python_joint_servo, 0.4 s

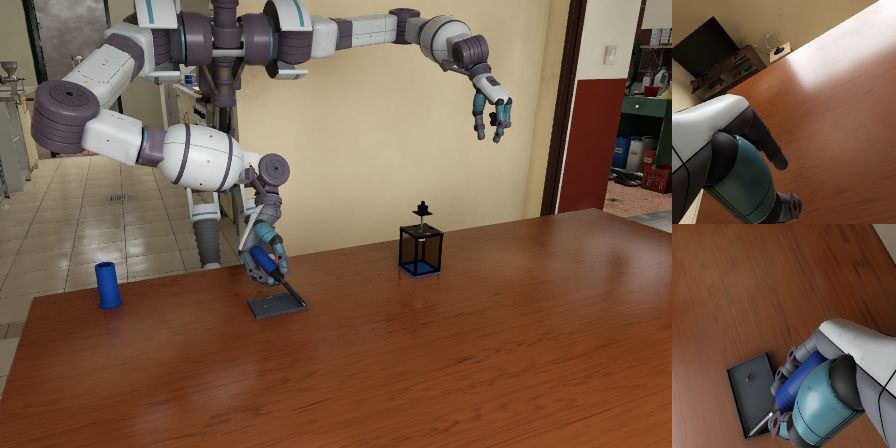R joints 90 29 -110 114 33 -86 -120, 624 -30 49, 81 24 -53, -28 -63 -72, 16, tips 21 37 153, 34 75 154, 9 74 155. L joints 90 111 -81 118 75 -44 27, 476 647 295, 0 0 -100, -98 -18 0, 19, tips 21 -31 153, 23 -85 155, 8 -54 93. Torso joints 502. Base. Camera 1620 -302 522, -87 36 -33, 39 92 0
right.servo_j([1.577, 0.498, -1.917, 1.992, 0.571, -1.509, -2.094])
right.gripper.move(0.016)
right.move_thumb(0.021, 0.037, 0.153)
right.move_index(0.034, 0.075, 0.154)
right.move_middle(0.009, 0.074, 0.155)
left.servo_j([1.573, 1.933, -1.407, 2.066, 1.318, -0.769, 0.467])
left.gripper.move(0.019)
left.move_thumb(0.021, -0.031, 0.153)
left.move_index(0.023, -0.085, 0.155)
left.move_middle(0.008, -0.054, 0.093)
torso.move(0.502)
base.move(0.000, 0.000, 0.000)

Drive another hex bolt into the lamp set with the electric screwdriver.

right.servo_j([1.584, 0.485, -1.922, 1.972, 0.576, -1.513, -2.117])
right.gripper.move(0.002)
right.move_thumb(0.024, 0.058, 0.146)
right.move_index(0.031, 0.060, 0.148)
right.move_middle(0.009, 0.067, 0.152)
left.servo_j([1.573, 1.932, -1.408, 2.064, 1.319, -0.768, 0.465])
left.gripper.move(0.018)
left.move_thumb(0.022, -0.030, 0.153)
left.move_middle(0.008, -0.055, 0.092)
